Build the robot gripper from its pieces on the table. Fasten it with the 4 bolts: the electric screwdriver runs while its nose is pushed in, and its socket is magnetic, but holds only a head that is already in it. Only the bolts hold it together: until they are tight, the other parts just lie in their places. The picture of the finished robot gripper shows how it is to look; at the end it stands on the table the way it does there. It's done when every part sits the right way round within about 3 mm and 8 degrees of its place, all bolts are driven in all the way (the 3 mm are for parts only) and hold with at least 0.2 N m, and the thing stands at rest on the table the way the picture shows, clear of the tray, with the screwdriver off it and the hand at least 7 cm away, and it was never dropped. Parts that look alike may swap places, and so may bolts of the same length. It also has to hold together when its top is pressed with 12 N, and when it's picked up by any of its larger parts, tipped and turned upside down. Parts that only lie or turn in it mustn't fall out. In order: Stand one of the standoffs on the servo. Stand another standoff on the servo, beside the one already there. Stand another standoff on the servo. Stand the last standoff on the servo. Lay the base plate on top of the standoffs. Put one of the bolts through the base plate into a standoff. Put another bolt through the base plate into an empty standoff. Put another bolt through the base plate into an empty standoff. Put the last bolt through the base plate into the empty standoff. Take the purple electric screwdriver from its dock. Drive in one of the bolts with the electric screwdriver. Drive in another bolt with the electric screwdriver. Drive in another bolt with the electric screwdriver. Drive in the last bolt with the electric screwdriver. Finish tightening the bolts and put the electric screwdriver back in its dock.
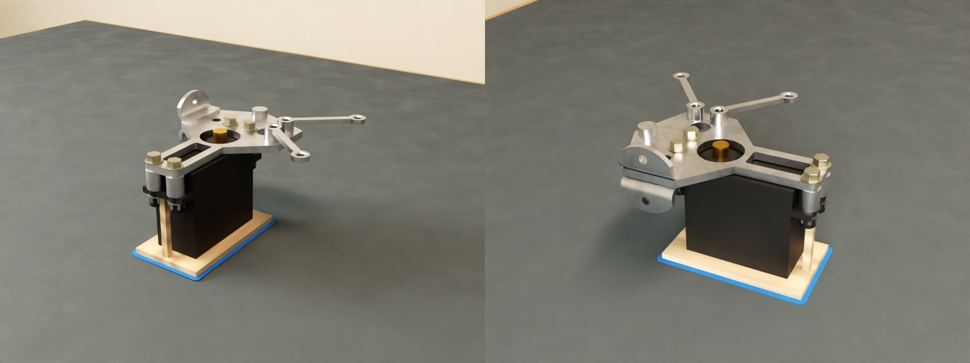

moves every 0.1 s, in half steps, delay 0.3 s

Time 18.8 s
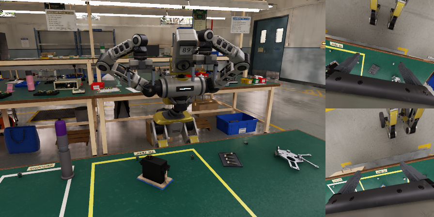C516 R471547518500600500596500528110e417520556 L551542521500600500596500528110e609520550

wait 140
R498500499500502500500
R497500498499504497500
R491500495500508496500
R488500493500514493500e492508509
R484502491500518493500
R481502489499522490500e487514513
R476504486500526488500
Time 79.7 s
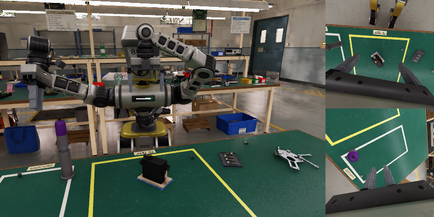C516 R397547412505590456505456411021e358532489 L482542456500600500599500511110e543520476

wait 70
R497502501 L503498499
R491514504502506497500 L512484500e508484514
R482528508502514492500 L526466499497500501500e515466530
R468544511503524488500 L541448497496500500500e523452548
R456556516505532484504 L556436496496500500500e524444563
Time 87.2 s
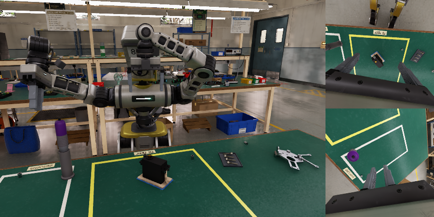C516 R396547412505590456505456410021e358532489 L483542456500600501599500511110e543520476

R448562521508540479500 L568428496494500499500e524440577
R447564522510548476503 L578428497491500499500e525444584
R449564523508552475500 L592434501489500498500e532456584
R449566523510552476500 L603446502487500499500e540470579
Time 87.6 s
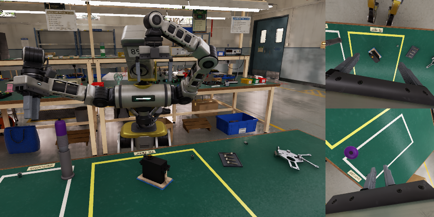C516 R389558415506590458483459410025e353539493 L492530456500600498599500511110e548510486

R450566522510552476500 L608464501485500498500e552490565
R454568519510552476504 L612484499485500498500
R457570519511552477500 L612506494488500497500e571524537
R459574518510552478504 L609524492488500497500
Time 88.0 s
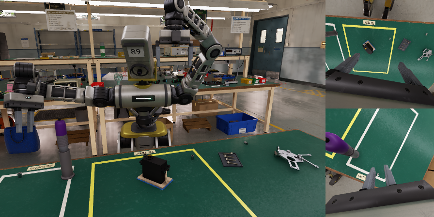C516 R378572420508592461444472422024e347549501 L513517456500599489599501511110e554501503

R462582517509552480500 L604542494489500498500
R469586514509548480500 L599556498491500499500e576552533
R479578508508536486500 L589570499
R486564504505524491500 L580578503
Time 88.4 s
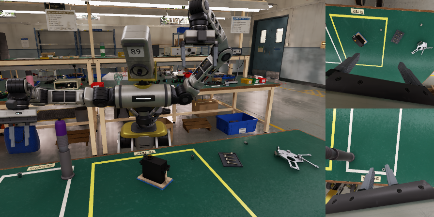C516 R369587424509593465414489449030e344559508 L536519455501598479599501511110e570506512

R493550500502512497500 L575584502
R497536501 L571586505
R499520502 L565588504498498499500e544566533
L560592500
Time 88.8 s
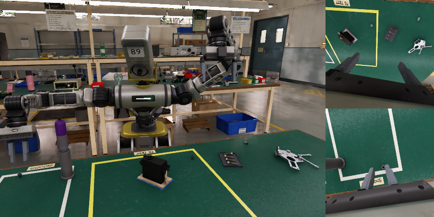C516 R364603426510594467404500471030e343564513 L555535455501597476599501511110e585518519

R500500500 L551586500
L543578498
L532558500
L522540502
